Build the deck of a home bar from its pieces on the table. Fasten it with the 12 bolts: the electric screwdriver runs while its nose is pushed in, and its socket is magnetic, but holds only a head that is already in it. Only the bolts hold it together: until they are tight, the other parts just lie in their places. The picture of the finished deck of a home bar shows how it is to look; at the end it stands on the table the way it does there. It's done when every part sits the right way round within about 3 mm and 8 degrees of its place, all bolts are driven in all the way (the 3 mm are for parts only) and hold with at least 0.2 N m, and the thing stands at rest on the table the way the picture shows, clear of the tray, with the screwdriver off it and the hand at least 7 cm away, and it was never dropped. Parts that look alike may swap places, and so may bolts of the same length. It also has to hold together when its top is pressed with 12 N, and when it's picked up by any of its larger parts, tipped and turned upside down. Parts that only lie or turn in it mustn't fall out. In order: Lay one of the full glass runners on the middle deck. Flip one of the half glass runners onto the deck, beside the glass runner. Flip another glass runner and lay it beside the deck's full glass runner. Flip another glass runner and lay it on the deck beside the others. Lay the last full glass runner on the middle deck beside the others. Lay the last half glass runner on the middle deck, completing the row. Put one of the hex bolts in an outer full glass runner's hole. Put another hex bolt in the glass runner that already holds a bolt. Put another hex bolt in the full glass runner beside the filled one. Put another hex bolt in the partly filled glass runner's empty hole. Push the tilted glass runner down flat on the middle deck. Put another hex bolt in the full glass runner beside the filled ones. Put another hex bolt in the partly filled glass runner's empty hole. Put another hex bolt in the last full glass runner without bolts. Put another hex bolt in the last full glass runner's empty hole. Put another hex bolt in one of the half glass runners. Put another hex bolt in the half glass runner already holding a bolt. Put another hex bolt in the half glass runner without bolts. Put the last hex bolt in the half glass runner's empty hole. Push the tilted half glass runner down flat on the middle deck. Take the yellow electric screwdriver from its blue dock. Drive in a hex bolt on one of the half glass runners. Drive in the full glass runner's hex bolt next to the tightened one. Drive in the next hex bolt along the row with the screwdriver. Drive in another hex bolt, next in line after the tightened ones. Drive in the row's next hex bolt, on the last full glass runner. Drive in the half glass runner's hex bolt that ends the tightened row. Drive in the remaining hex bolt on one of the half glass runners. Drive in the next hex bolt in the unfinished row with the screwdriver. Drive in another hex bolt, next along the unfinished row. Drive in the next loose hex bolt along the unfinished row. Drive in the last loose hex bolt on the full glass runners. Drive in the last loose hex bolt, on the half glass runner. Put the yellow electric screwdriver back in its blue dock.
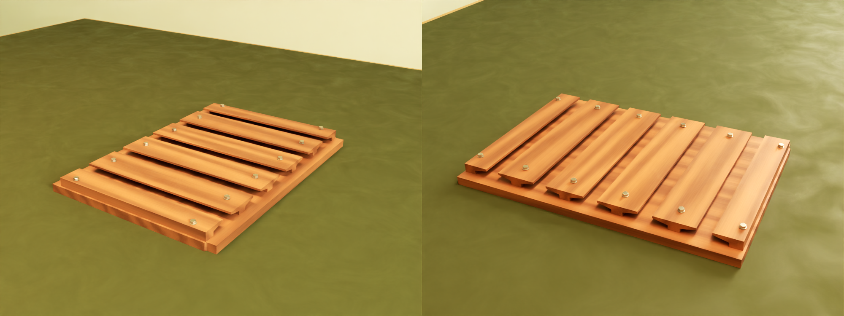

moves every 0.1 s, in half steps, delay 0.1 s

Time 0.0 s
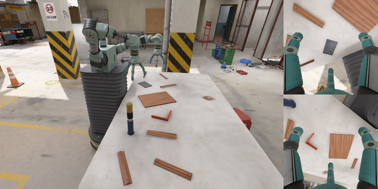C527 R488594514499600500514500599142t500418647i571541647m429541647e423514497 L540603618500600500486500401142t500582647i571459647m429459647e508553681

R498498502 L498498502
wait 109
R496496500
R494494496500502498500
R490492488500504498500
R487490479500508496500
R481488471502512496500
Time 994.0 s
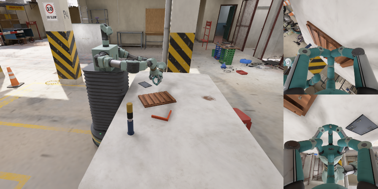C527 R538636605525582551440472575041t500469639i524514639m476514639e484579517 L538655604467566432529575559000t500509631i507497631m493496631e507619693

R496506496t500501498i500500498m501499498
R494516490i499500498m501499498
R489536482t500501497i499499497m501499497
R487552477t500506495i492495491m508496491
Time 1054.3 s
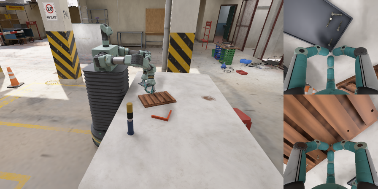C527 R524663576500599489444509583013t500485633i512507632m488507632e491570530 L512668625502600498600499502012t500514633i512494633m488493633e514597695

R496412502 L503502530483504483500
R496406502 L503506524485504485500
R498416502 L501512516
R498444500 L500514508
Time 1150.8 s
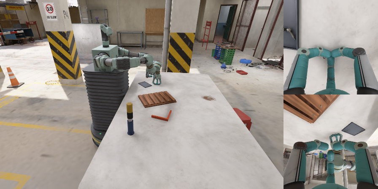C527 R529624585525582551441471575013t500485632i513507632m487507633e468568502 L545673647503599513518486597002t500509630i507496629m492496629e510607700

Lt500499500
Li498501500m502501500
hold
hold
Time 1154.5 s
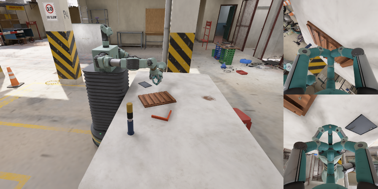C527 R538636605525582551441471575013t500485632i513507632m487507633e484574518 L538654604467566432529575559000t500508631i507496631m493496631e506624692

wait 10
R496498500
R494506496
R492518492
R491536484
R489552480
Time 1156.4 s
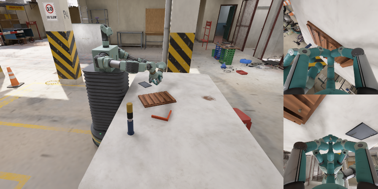C527 R537645602525582551440471575013t500485632i513507632m487507633e483579515 L538654604467566432529575559000t500508631i507496631m493496631e506624692

R504526512
R504518510e509510514
R502510508 Le500498492
R500504504500500498500
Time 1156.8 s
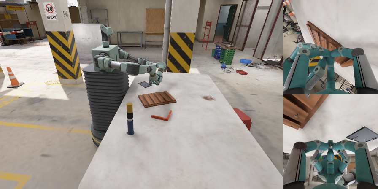C527 R537650603525582551441471575013t500485632i513507632m487507633e484583517 L538654604467566432529575559000t500508631i507496631m493496631e506624692

hold
hold
hold
hold
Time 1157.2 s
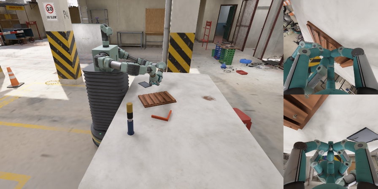C527 R538651603525582551440472575013t500485632i513507632m487507633e484583517 L538654604467566432529575559000t500508631i507497631m493496631e506624691

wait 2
Rt500499501
Rt500502500i498499500m502499500
Rt500502499i497499498m503499498
Rt500505497i494497496m506497496
Rt500506496i492495494m509495494
Rt500504498i495497497m506497497
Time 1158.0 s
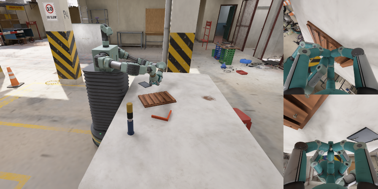C527 R538651603526582551440472575008t500488631i510506631m490506631e484583517 L538654604467566432529575559000t500508631i507497631m493496631e506624691

Rt500503499i496497498m505497498
Rt500501500i499500500m501499500
Rt500499501i500501501m499500501
hold
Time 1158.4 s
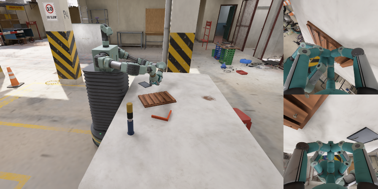C527 R538651603526582551440472575001t500491630i507504629m493504630e484583517 L538654604467566432529575559000t500508631i507497631m493496631e506624691

Rt500501500i499499500m501499500
R498498502
Rt500502500
Ri498499499
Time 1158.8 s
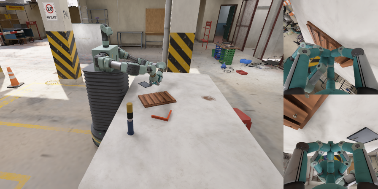C527 R538651603526582551440472575002t500490631i507504630m493504630e484583517 L538654604467566432529575559000t500508631i507497631m493496631e506624691

Rm502499499
hold
hold
hold
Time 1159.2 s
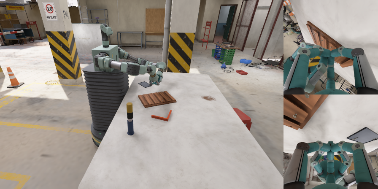C527 R538651603526582551440472575001t500491631i507504630m493504631e484583517 L538654604467566432529575559000t500508631i507497631m493496631e506624691

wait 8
Ri498498499
hold
hold
Rt500502500m503499499
hold
hold
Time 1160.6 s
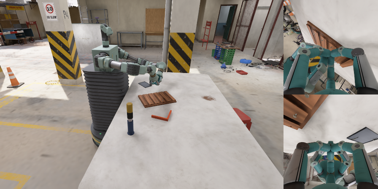C527 R538651603526582551440472575001t500491631i507504630m493504631e484583517 L538654604467566432529575559000t500508631i507497631m493496631e506624691

Rt500502499
Ri497498498
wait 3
Lt500499499i499501499m501501499
Lt500501500i501500500m499500500
Lt500502500i502499500m498499500
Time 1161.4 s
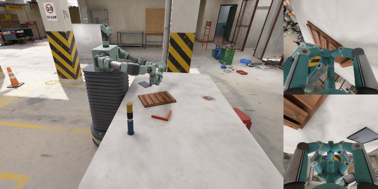C527 R538651603526582551440472575001t500491631i507504631m493504631e484583517 L538654604467566432529575559000t500508632i507497631m493496631e506624691

hold
Rm503499498
hold
hold
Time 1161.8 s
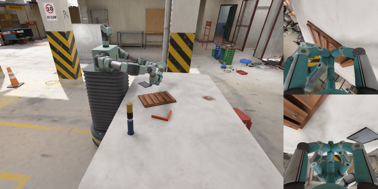C527 R538651603526582551440472575001t500491631i507504631m493504631e484583517 L538654604467566432529575559004t500510632i509496631m491496631e506624691

L498500502t500502500i502499500m498499500
L498502504
R496494500 L500506506
R496492498t500501500 L502508508t500502501i501499501m499499501
R494490496 L502508510i501499501m499499501
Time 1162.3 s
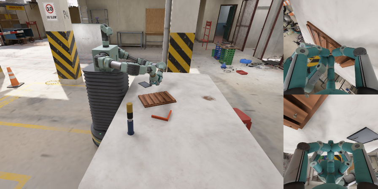C527 R538651603526582551440472575001t500491631i507504631m493504631e484583517 L538655604467566432529575559008t500512632i511495631m489495631e505624691

R494486494 L505502514
R492482490 L507496520i501499501m499499501
R492480490 L511486526
Re496486496 L511482528
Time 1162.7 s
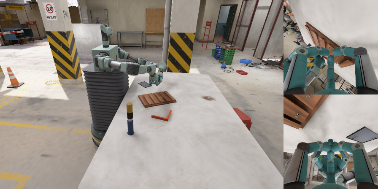C527 R537649602526582551440472575001t500491631i507504631m493504631e484582516 L539656607467566432529575559011t500513633i512494632m489494632e505624692

R492488490498500502500 L507484526498506494500
R491492486 L499490522497516486500
R487492475496500502500m503500498 L491494520493532472500
R483494467494500504500 L485498521490548456500
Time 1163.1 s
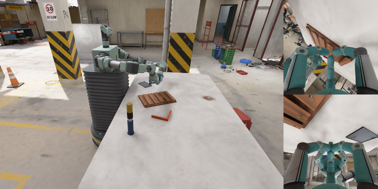C527 R536648600525582551441472575001t500491631i507504631m493504631e483580515 L540654610467566433534575557011t500513633i512494632m488493632e506623695

R480494457490500504500 L481500527486566439500
R478496449488500506500 L477502535483580425500
R474498441486500505500 L474502539481592419500
R469500433486500507500 L474502541481598417500
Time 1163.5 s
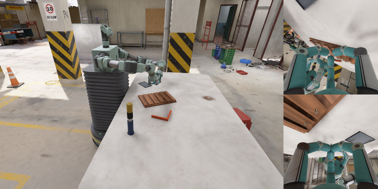C527 R534647594523585547441474577001t500491631i507504631m493504631e480578512 L538654615467572439571561535011t500513633i512494632m488493632e507620698

R467502425484500509500 L472504541481604419500
R465504419482500509500 L470504543483606421500
R463504417480500509500 L470504543485610425500
R463502417480500509500 L470504543487612427500
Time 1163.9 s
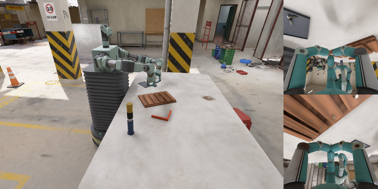C527 R529648582520590540442478579001t500491631i507504631m493504631e475575507 L534656621470581449595525484011t500513633i512494632m488493632e507615704

R463502417480500509500e471474475 L470504543487614431500
R463504415480500511500 L470504543488616436500e499464524
R465504415480500511500 L470504543490618442500
R465506415480500511500i496498497 L470506545492620444500
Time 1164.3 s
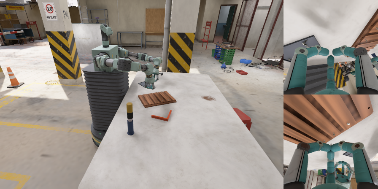C527 R523649569515594530443483581001t500491631i507504631m493504631e470571502 L530657628474588460572490431011t500513633i512494632m488493632e507609710

R465506415480500509500 L470506545494622448500
R465506413480500509500 L470506547494624452500
R463506413480500509500 L470504545496626456500
R463506413480500509500 L470504545496626460500
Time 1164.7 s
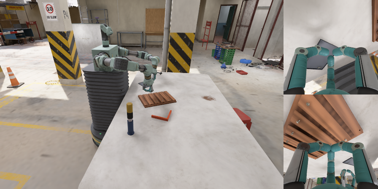C527 R518651555510597520444489582001t500492631i507505631m493505631e465569499 L526658634478594473512475404011t500513633i512494632m488493632e507603713

R465504417480500509500 L470504543497628464500
R465506421482500509500 L470506543499628468500
R469510425482500509500 L474510541501618472500
R471516431484500509500e481510485 L477516537503604478500
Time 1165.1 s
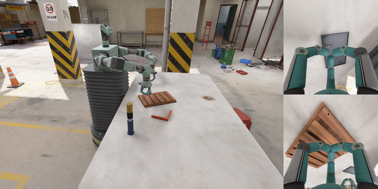C527 R513652542505599511444494583001t500492631i507505631m493505631e459567495 L522659641483597485446478419011t500513633i512494632m488493632e507596716

R474522439486500507500 L481524529503580484500
R478524449488500506500m503499497 L485532519502556488500
R482524459490500506500 L490536512500534492500
R483524469492500504500e496518496 L492536508
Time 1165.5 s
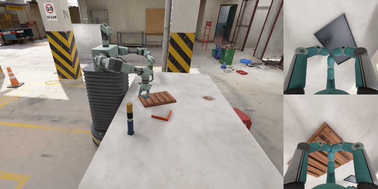C527 R509655533501600503444498583001t500492631i507505631m493505631e456569493 L519663646487599492416485448011t500513633i512494632m488493632e507593717

R489522478494500502500 L496532504
R492522488e500528496 L496524502
R496518494 L498514502
R498514498498500500500
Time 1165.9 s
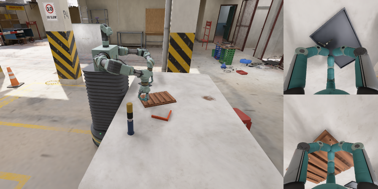C527 R508659529500600500444500583001t500492631i507505631m493505631e455571492 L519668646488599493413486453011t500513633i512494632m488493632e507595717

R498510500
hold
hold
hold
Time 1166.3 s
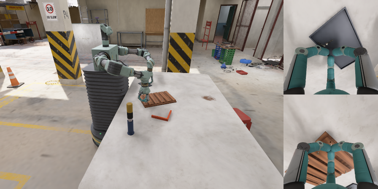C527 R508661529500600500444500583001t500492631i507505631m493505631e455573491 L519669646488599493413486452011t500513633i512494632m488493632e507596717

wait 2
L498498500
Rm503498498
hold
R498498502
R500504500
R500512500
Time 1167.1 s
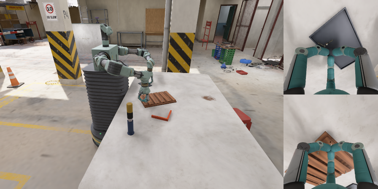C527 R508661529500600500444500583001t500492631i507504631m493505631e455573491 L519669646488599493413486452011t500513633i512494632m488493632e507596717

R502514500
R500510502
hold
R498500502
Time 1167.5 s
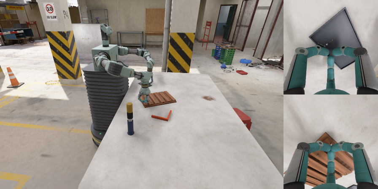C527 R508663529500600500444500583001t500492631i507504631m493505631e456574492 L519669646488599493413486452011t500513633i512494632m488493632e507596717

hold
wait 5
R498500502
R498504502
hold
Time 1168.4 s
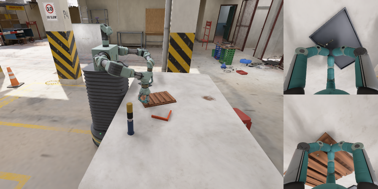C527 R508664529500600500444500583001t500492631i507504631m493505631e456575492 L519669646488599493413486452011t500513633i512494632m488493632e507596717

hold
Rt500502499i497498499
Rm502498499
hold
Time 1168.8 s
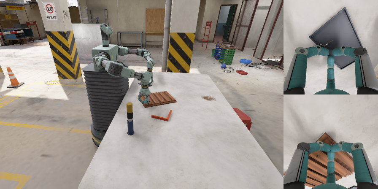C527 R508665529500600500444500583000t500492631i506504631m494504631e456575492 L519669646488599493413486452011t500513633i512494632m488493632e507596717

hold
Rm503498498
Ri498499498
Rt500501499i499499499m501499499
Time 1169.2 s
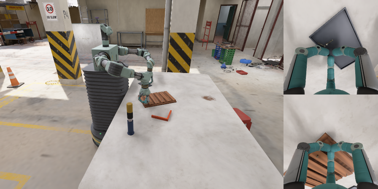C527 R508665529500600500444500583000t500492631i506504631m494504631e456575492 L519669646488599493413486452011t500513633i512494632m488493632e507596717

Rt500499500i501500500m499500500
hold
hold
Rt500498500i502502500m498501500
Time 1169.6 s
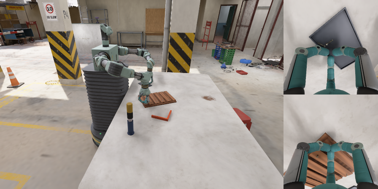C527 R508665529500600500444500583001t500491631i507504631m493504631e456575492 L519669646488599493413486452011t500513633i512494632m488493632e507596717

Rt500498501i503502501m498502501
Rt500495501i505503501m495503501
hold
Ri503502501
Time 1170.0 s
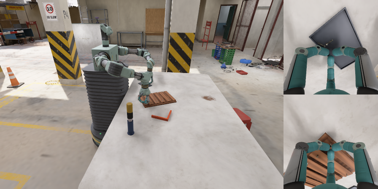C527 R508665529500600500444500583008t500487632i510506632m490506632e456575492 L519669646488599493413486452011t500513633i512494632m488493632e507596717

hold
Rt500499500
Ri501500500m499500500
hold
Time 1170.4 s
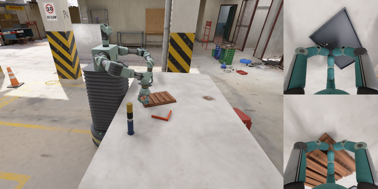C527 R508665529500600500444500583013t500485632i512508633m488507632e456575492 L519669646488599493413486452011t500513633i512494632m488493632e507596717

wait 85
R500488502 L496496494500498500500
R500474502 L491496480500494500500
R502448502 L485498463500490500500
R500418500 L482502451500488500500
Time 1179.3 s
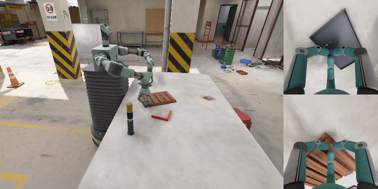C527 R508664529500600500444500583014t500485632i513507632m487507633e456575492 L519669645488599493414486452011t500513633i512494632m488493632e507596716

R500406500 L484506455500490500500
R498410500 L489512470
R496434502 L495514486
R496460502 L498514498
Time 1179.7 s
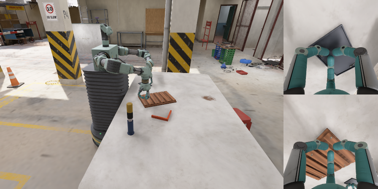C527 R509652529500600500444500583014t500485632i513507632m487507633e453569491 L516670638488599492416486447011t500513633i512494632m488493632e509598711

L498510502e498516498
L498506502
hold
hold
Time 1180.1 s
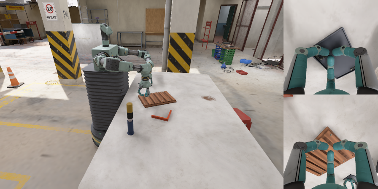C527 R508647529500600500444500583014t500485632i513507632m487507633e452567491 L516672638489599492417486447011t500513633i512494632m488494632e509600710

L496502502t500498499i498500499m501500499
L496502502500496502500t500496498i496502498m504502498
Lt500495498i494503497m506503497
L498500502500500500500t500496498i495503497m506503497
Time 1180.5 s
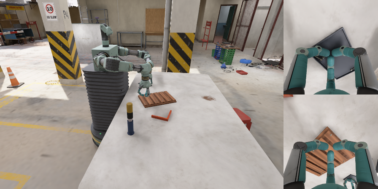C527 R508647529500600500444500583014t500485632i513507632m487507633e452567491 L516672638488599492417486446006t500511631i509495631m491495631e509600710

hold
L498498500500500500500t500499500i499500500m501501500
L498498500500498500500i498500500m502501500
hold
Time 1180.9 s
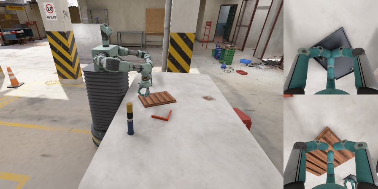C527 R508647529500600500444500583014t500485632i513507632m487507633e452567491 L516672638488599492417486446001t500509631i507496630m493496630e509600710

Lt500499500i498501500
hold
Lt500498499i497501499
Lt500498499m503501499
